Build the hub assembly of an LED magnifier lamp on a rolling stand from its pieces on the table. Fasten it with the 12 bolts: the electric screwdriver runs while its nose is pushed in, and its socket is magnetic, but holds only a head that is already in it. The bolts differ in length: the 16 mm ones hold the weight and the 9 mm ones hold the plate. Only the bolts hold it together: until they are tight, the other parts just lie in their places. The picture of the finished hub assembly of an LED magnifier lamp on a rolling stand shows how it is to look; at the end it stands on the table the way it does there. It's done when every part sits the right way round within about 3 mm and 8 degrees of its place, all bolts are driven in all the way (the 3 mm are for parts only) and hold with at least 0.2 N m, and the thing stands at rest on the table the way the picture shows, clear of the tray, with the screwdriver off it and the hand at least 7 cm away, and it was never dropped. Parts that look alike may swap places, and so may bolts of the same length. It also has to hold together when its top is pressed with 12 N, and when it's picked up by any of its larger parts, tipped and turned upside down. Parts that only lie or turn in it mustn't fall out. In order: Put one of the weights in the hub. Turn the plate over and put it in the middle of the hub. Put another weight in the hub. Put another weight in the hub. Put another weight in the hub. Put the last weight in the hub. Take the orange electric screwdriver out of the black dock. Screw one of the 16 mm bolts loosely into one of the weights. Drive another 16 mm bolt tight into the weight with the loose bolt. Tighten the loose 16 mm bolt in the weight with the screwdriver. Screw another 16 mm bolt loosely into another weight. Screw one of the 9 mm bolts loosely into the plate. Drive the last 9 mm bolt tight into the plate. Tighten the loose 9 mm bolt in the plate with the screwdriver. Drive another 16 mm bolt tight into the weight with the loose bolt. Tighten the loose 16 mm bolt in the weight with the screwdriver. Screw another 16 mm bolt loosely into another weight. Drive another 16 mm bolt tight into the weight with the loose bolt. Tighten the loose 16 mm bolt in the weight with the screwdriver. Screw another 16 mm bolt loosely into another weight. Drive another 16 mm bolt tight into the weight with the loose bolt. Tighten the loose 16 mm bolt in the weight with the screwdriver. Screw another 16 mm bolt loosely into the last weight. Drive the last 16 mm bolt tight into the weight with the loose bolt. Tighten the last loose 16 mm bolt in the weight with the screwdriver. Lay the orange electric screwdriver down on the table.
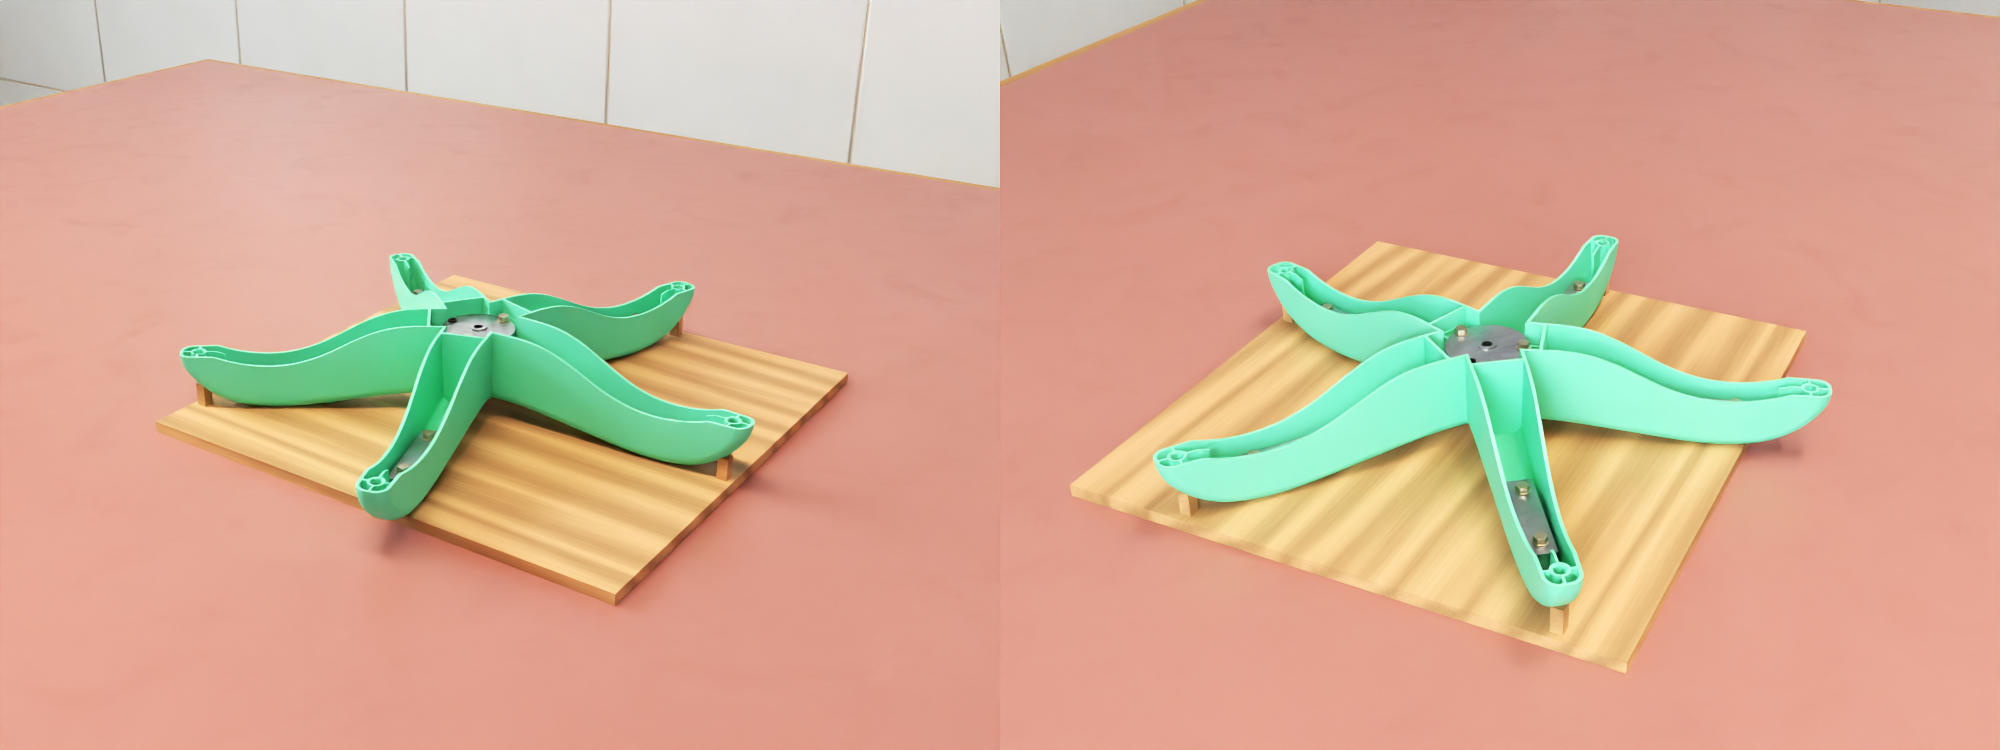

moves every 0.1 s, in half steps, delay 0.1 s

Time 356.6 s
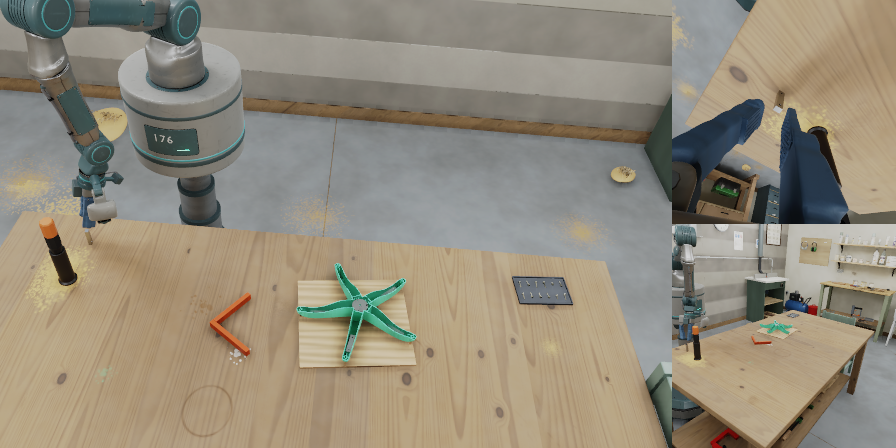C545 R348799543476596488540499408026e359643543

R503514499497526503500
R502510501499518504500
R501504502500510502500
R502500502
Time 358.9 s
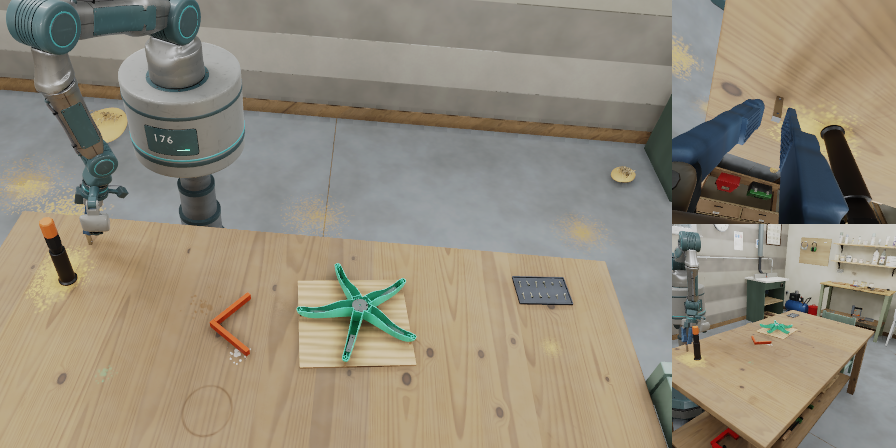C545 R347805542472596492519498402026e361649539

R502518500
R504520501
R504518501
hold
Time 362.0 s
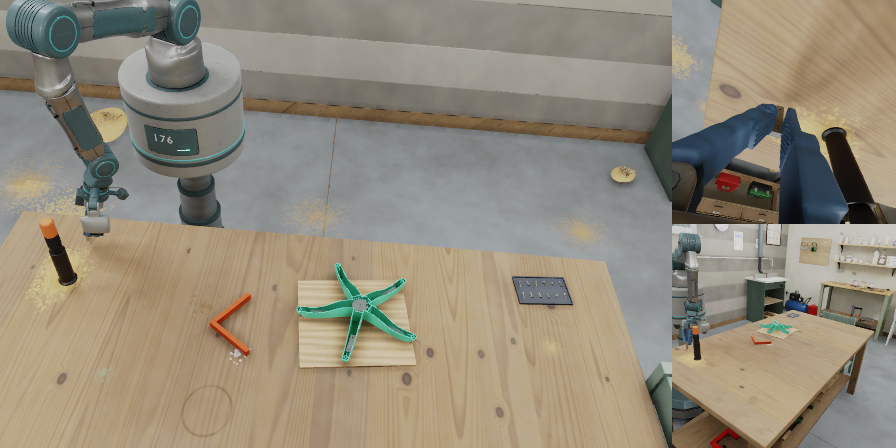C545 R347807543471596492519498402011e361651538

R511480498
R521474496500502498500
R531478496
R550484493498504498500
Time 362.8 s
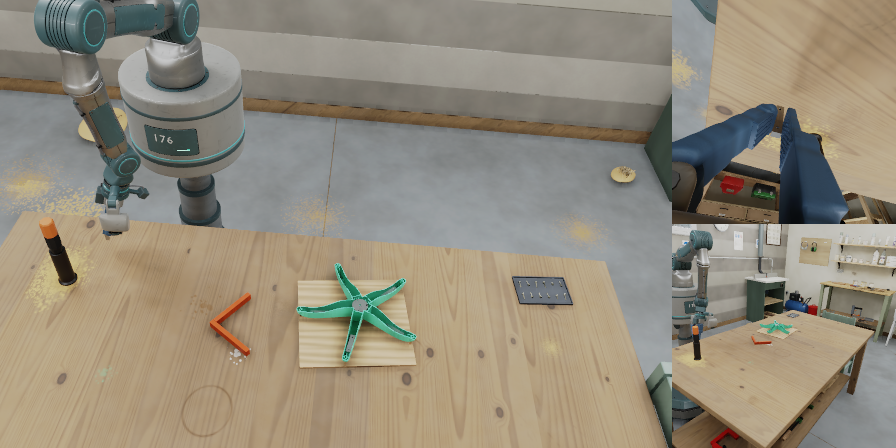C545 R365801539472596491514495401011e377646535

R602492490492506497500
R602490488490506497500
R602490485488506495500
R600490483488506495500
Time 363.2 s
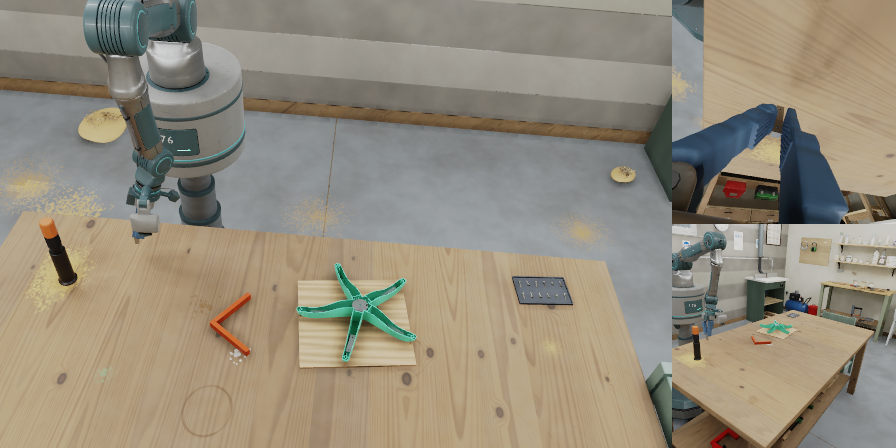C545 R386800536473595487509489401011e400645532

R600492484489508493500
R601492485486508493500
R601492487486508491500
R602492485484510490500
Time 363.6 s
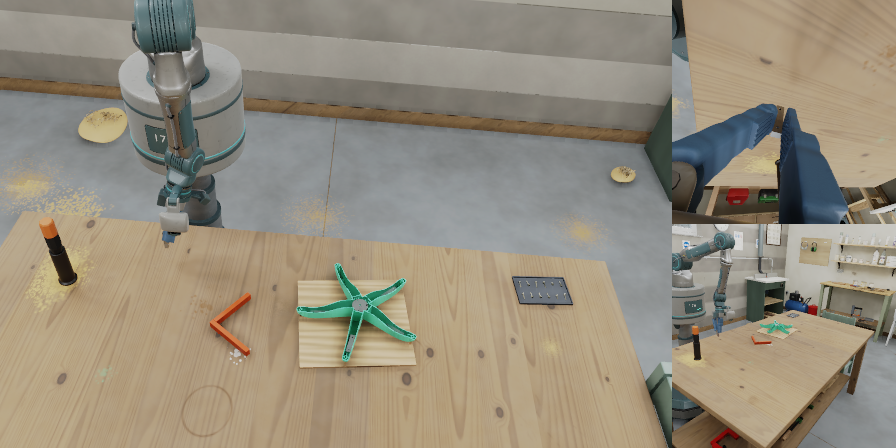C545 R407799533476595479503480402011e423644535

R602492484484512488500
R602492481484512488500
R603490481484514487500
R603490480485516483500
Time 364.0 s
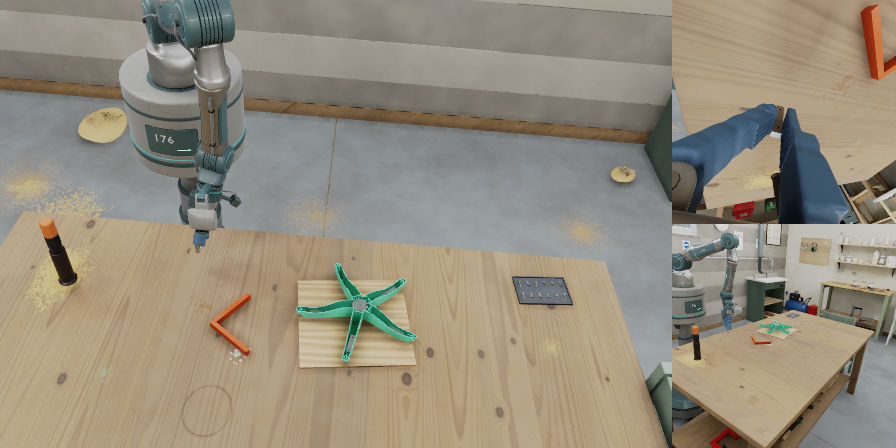C545 R428798529481594471493469405011e441643542

R601490484484516481500
R599488483484518480500
R601488484485520478500
R601488483486520478500
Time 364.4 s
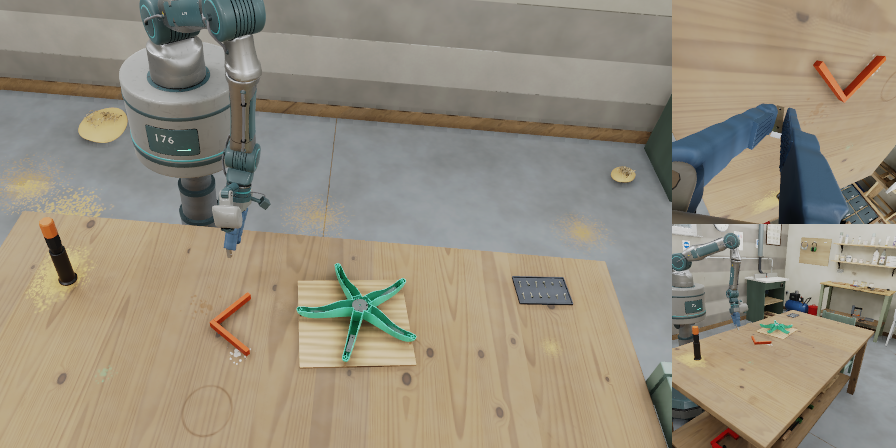C545 R450796525488592462476460411011e455642550

R601490483487520476500
R601490483487522474500
R601488484488524472500
R600486484489524472500
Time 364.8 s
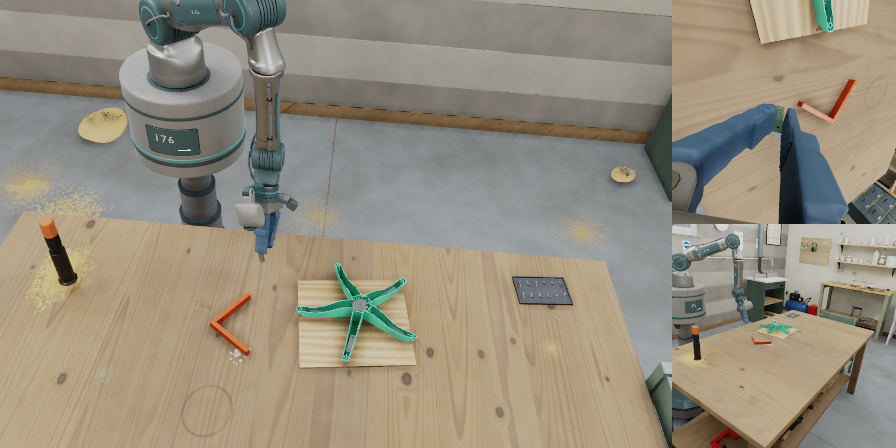C545 R471794521497589455455459421011e464642558

R595488485489522472500
R593490488490522472500
R591492487492524470500
R590492485494524472500
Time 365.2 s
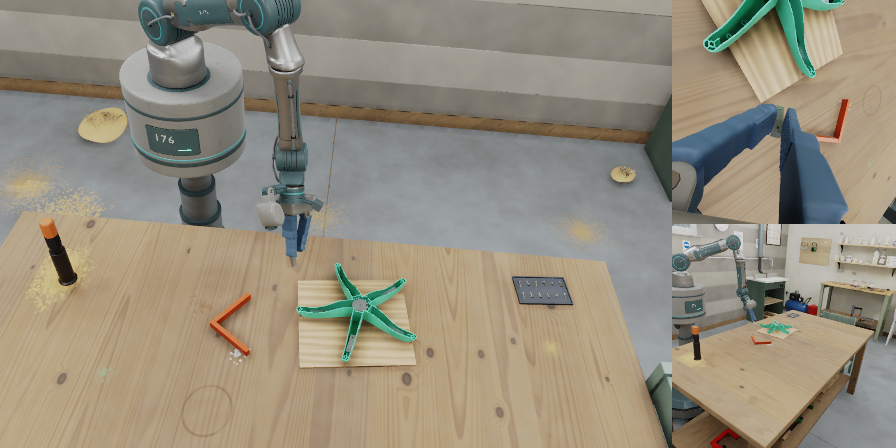C545 R489793518505586449437463431011e471644564

R585492485494522471500
R582490488495522472500
R580490488496522470500
R574492490497518473500
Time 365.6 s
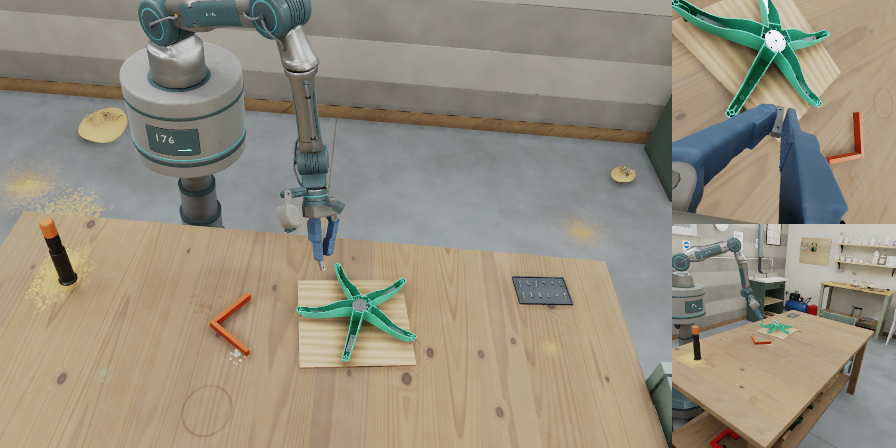C545 R507792515512582444420475445011e477648568

R561498492498516476500
R548504496498512480500
R535510496498510486500
R521518497499506490500
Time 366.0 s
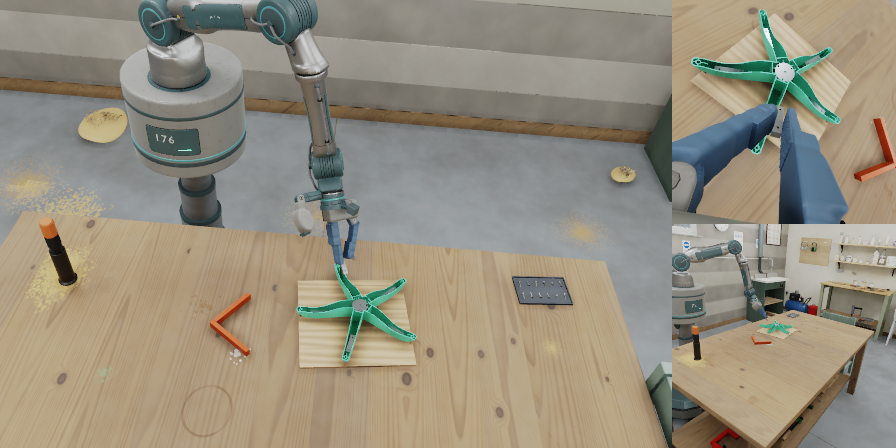C545 R521792513519579442411489456011e480652570

R510524499
R499522502
R496510502
hold
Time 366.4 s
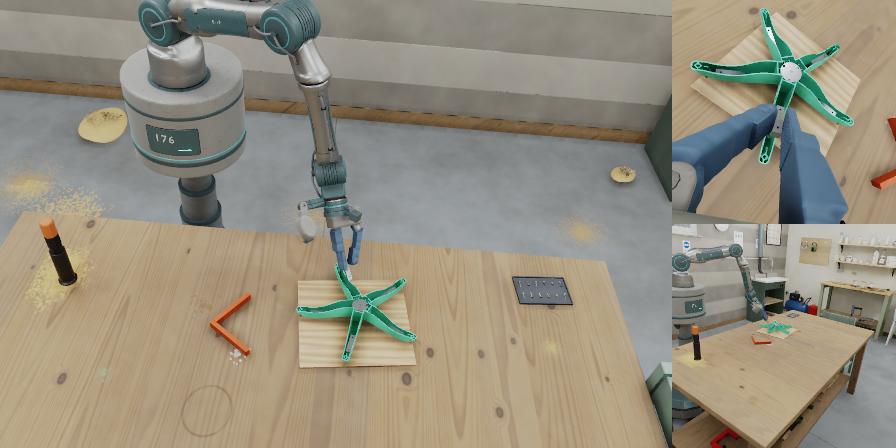C545 R524798512521578441409493459011e482658570

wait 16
R499498502
R499506502498502499500
R497514501
R496518500499502497500
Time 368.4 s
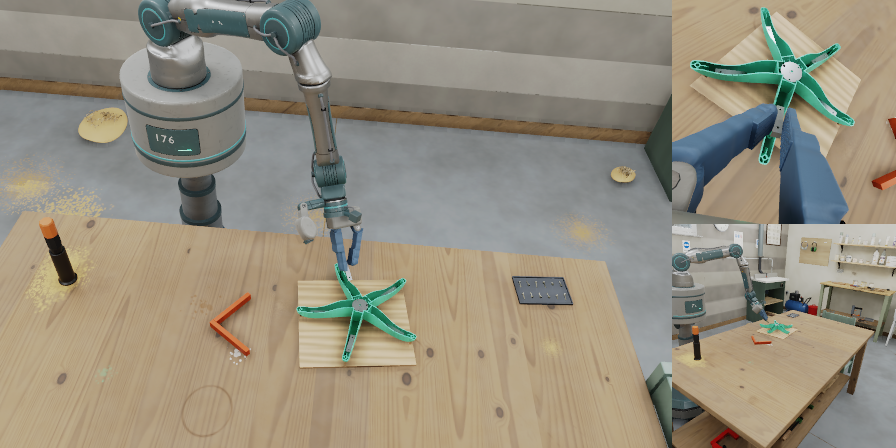C545 R524798512521578441409493459011e483659570

R496516500499502497500
R496516503
R496518503
R497516501
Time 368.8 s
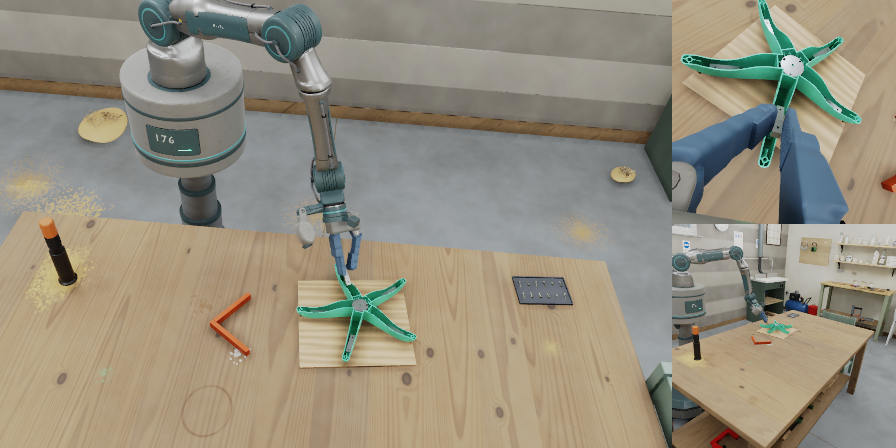C545 R523803512521577440408493460011e483663569

R497516501
R497512501
R499510502
R499504502
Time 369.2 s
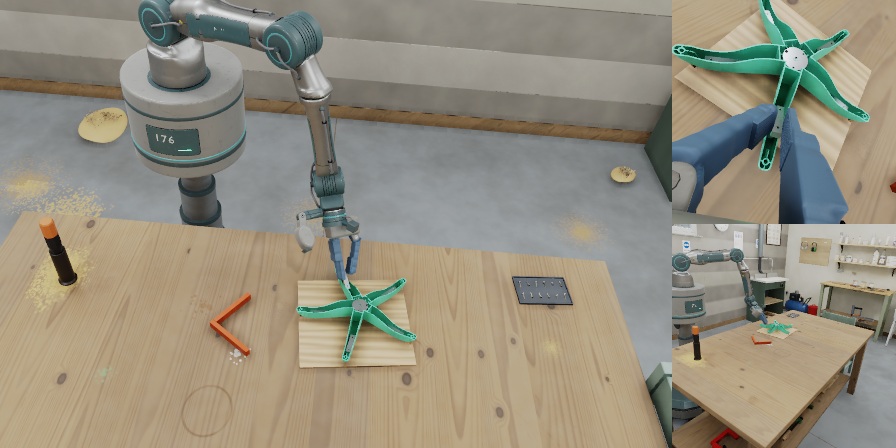C545 R523806512521577440408493460011e484666569

R498504504
R498502504
R498502504500500500508
hold
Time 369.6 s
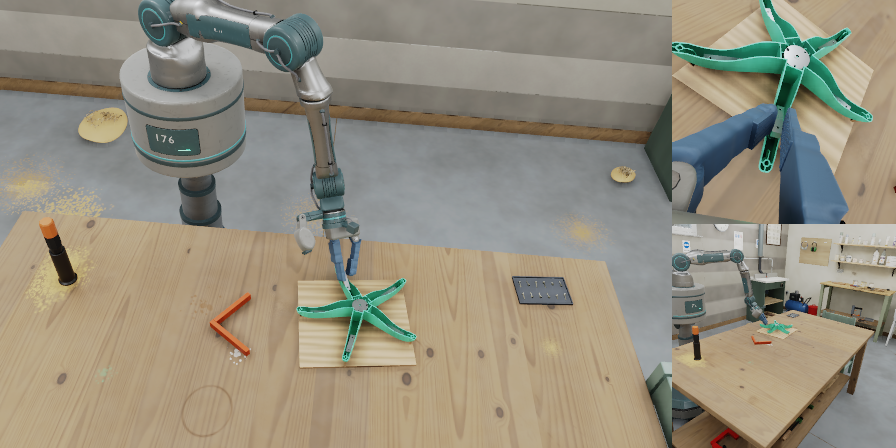C545 R523807512521577440408493460011e484668569

R498504504501500498514
R498504504501500498504
hold
hold
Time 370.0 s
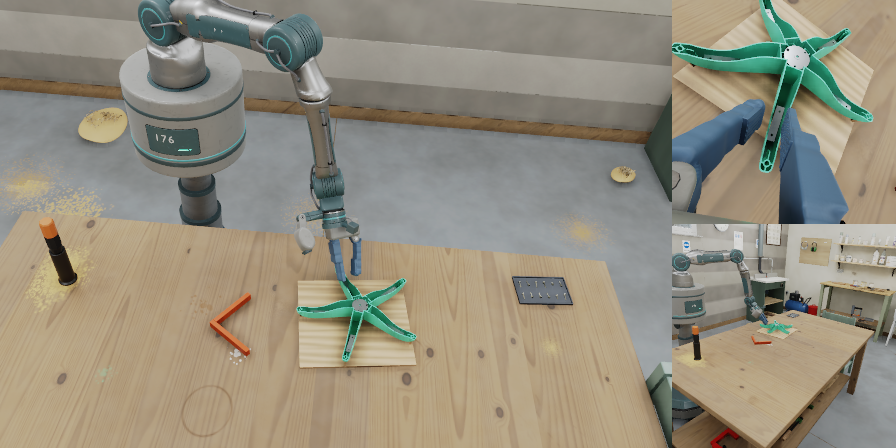C545 R523807512521577440408494460026e484668569

hold
hold
R496502503
R496494503
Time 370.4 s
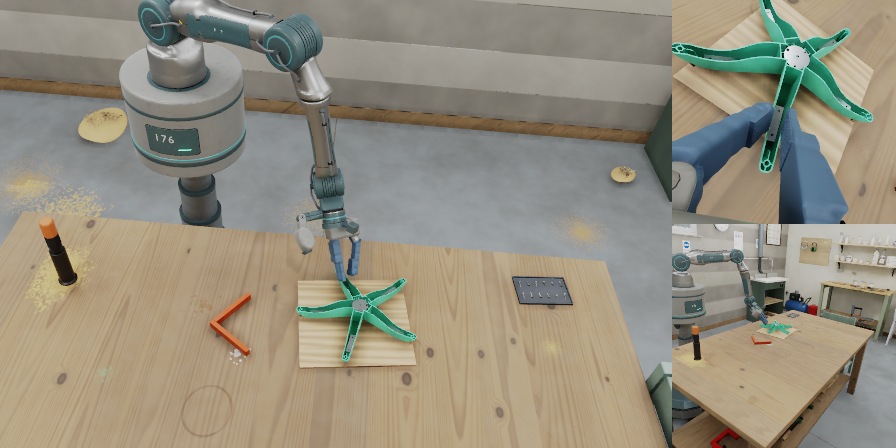C545 R523807512521577440408494460015e484668569

R497486505500500500511
R496472507
R494464511
R492464514
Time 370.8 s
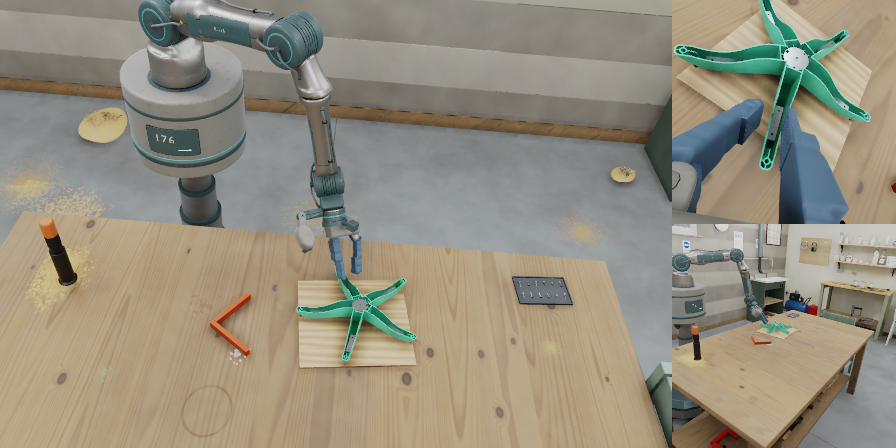C545 R523805513521577440408494460027e484665569

R492470516
R495482513
R496492507
hold
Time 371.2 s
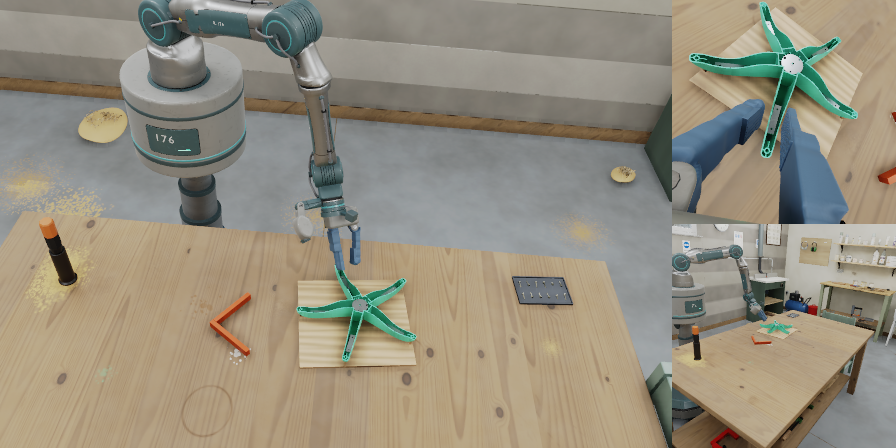C545 R522800515521577440408494460026e483660571

hold
hold
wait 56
E486497
E458492
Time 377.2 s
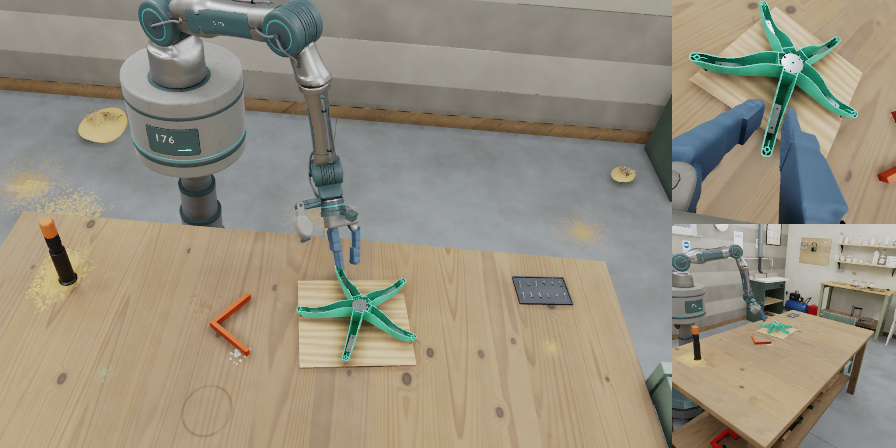C545 R522800515521577440408494460026e484659571

E424486
E400481
E394480
E410483
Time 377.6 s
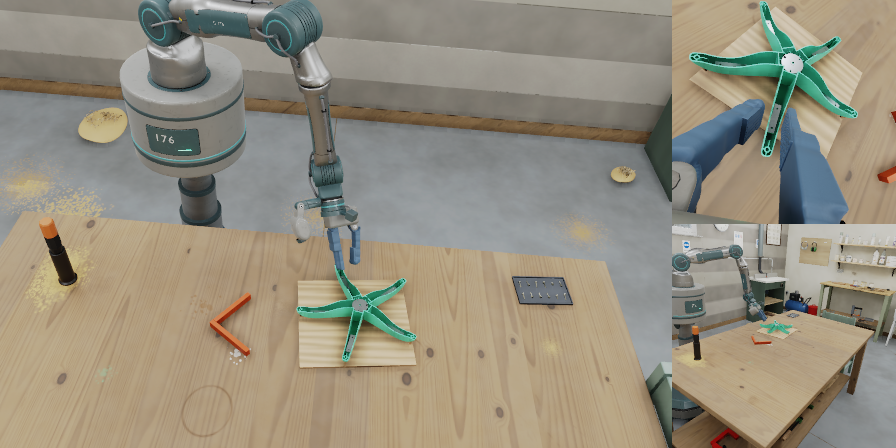C545 R522800515521577440408494460026e484659571

E442489
hold
hold
hold
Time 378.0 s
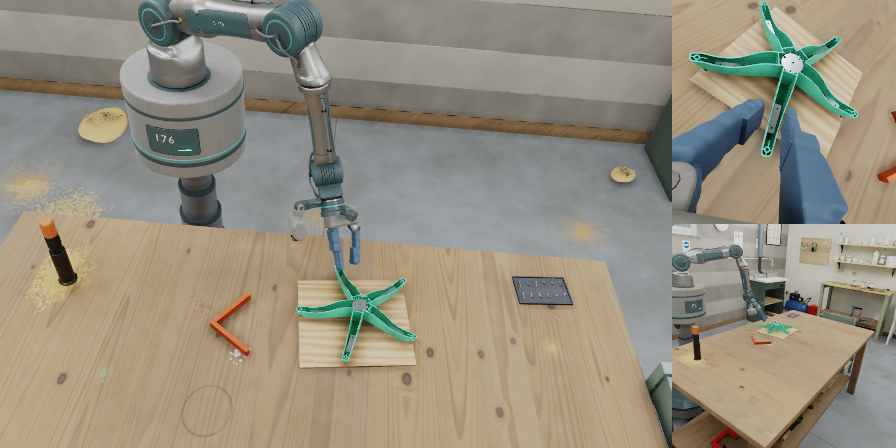C545 R522800515521577440408494460026e484659571

hold
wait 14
R495490502
R488478501500502500500
R478472499499506502526
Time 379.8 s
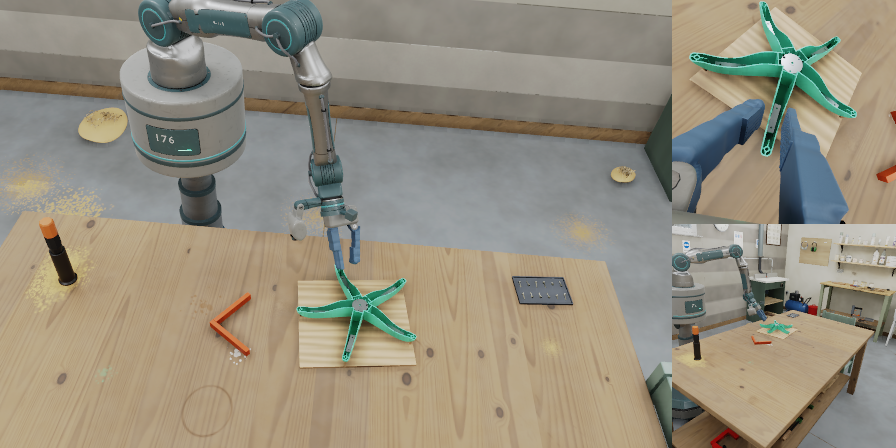C545 R522799515521577440408494460026e483659571

R463478499498510504500
R444486497496516505500
R424488496494522504500
R405490495493528506500
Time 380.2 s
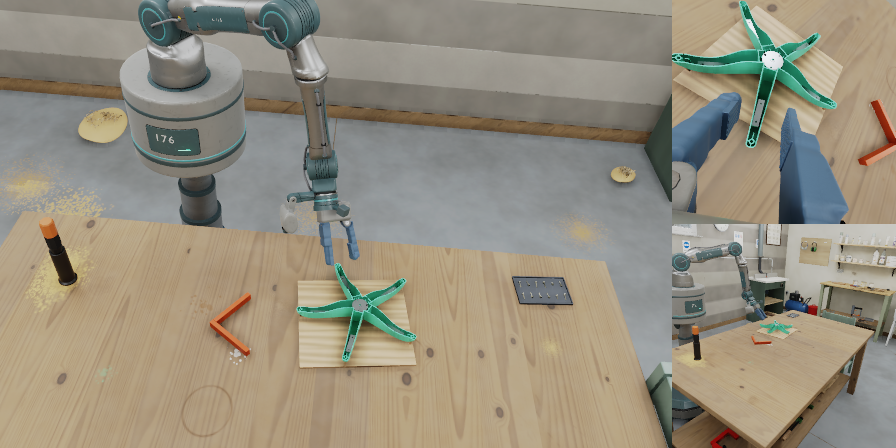C545 R513795514514576437405491469052e482655571

R393488493490532509500
R390488493490534512500
R391486492489532512500
R392484492490532512500
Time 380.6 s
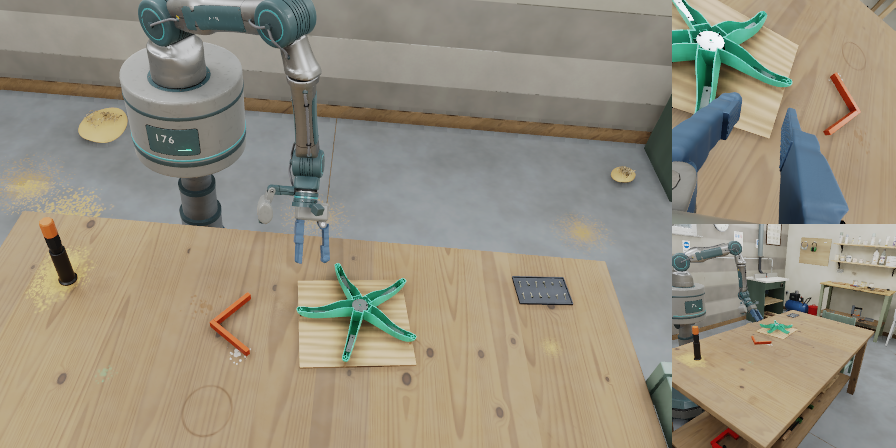C545 R492793513495573432402484491052e480653569

R388484490488534512500
R388484490487536513500
R388488491487536513500
R390488493488536514500
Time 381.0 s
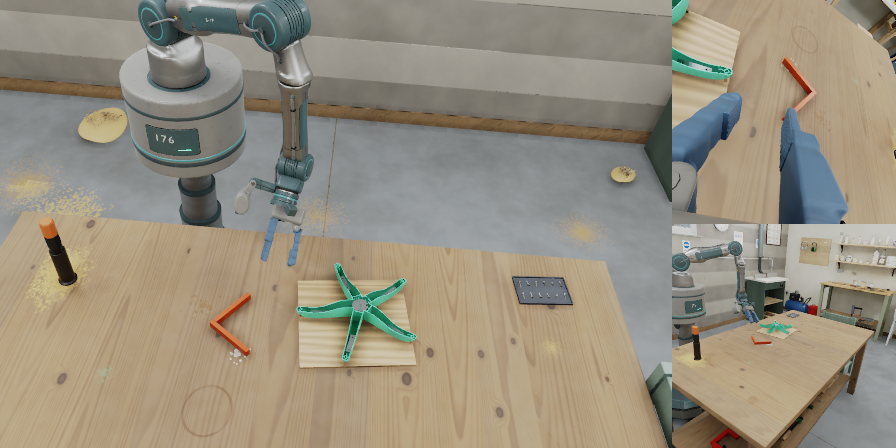C545 R470791510473566430404477515052e477654565

R391488495487534515500
R393488496485536514500
R396490497486536512500
R399488495488536513500
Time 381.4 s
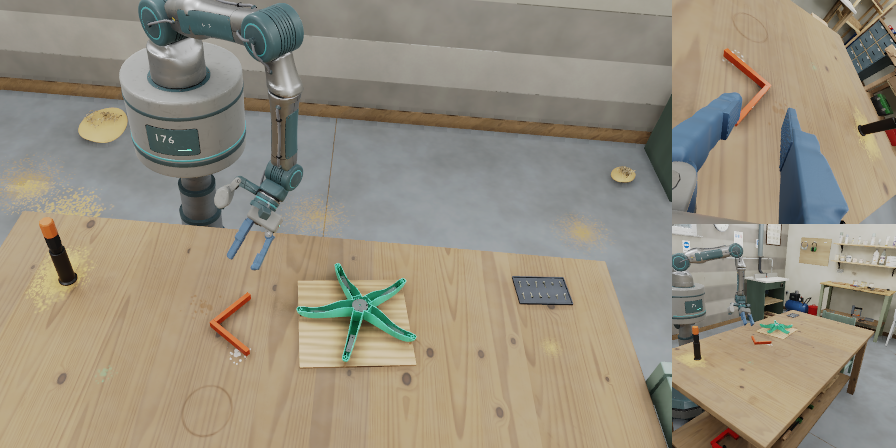C545 R448789509450556434413471541052e473657559

R403488496489536513500
R406486497487536513500
R408486500487536511500
R410486500487536510500
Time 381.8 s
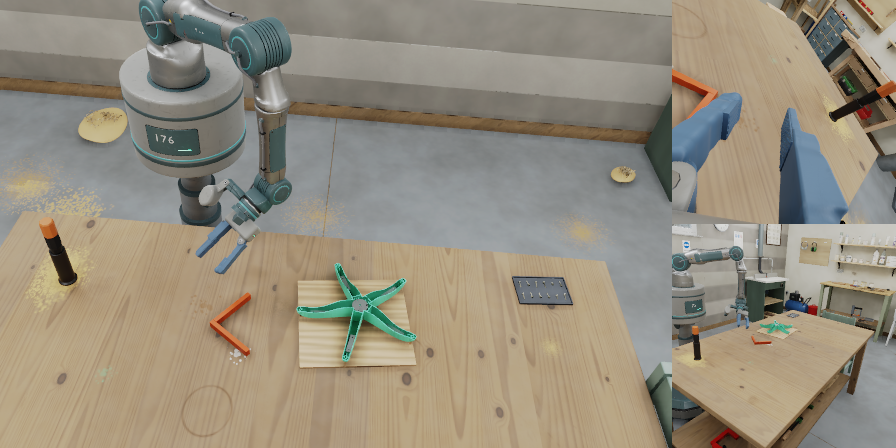C545 R430787507433548443427468560052e468662552

R411486500487536509500
R415488499487536510500
R418488499488536511500
R422488499489536509500
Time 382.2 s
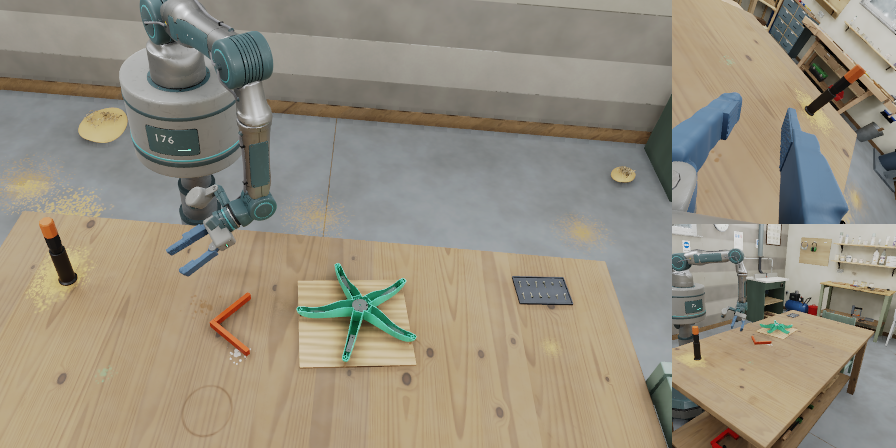C545 R412785507417538459447470580052e459666544

R424488500487536507500
R424490502487536507500
R426492502488536506500
R430492503488534507500
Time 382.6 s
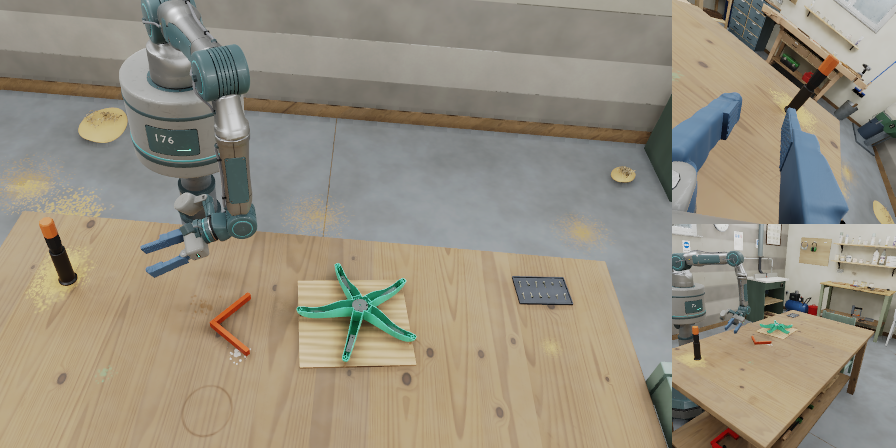C545 R396783506407531480472475593052e448670536

R430490501488534505500
R433490502488536506500
R435488503488536504500
R436490505488536505500
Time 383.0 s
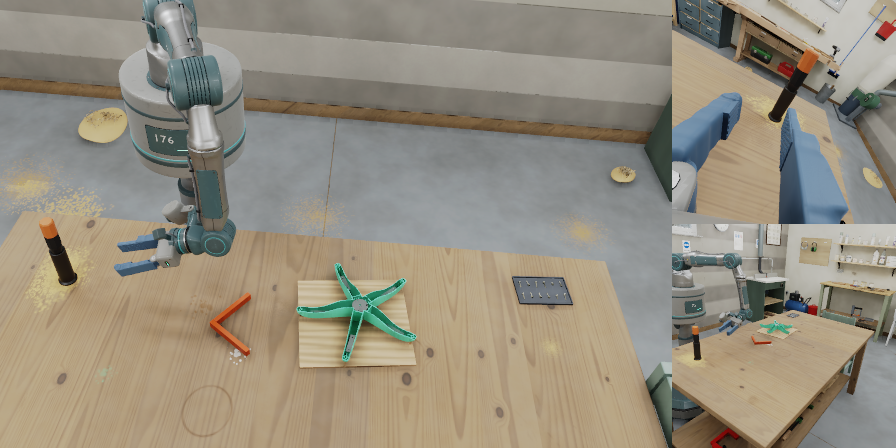C545 R380781506404526505501484599052e436673530

R436490505487536504500
R437492505488536503500
R440492503488534502500
R444494504488530503500
